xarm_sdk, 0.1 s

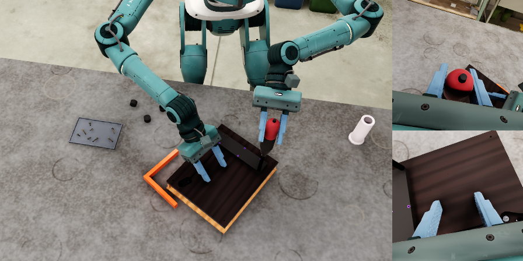R 649 -135 826, 48 39 -79, 63 -77 0, 56. L 667 -6 1003, 83 -24 -51, -26 -97 3, 33. Base. Camera 1154 -239 1830, -54 6 -84, 10 100 0
right.set_servo_cartesian([649.4, -134.8, 825.7, -180.0, -38.3, 39.4])
right.set_gripper_position(433)
left.set_servo_cartesian([666.6, -6.0, 1003.3, 177.1, -59.6, -12.6])
left.set_gripper_position(258)
base.move(0.0, 0.0, 0.0)

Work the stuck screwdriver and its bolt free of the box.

right.set_servo_cartesian([649.7, -137.7, 808.9, -180.0, -36.8, 39.1])
left.set_servo_cartesian([664.4, -11.2, 1001.4, 178.8, -59.1, -14.2])
left.set_gripper_position(80)
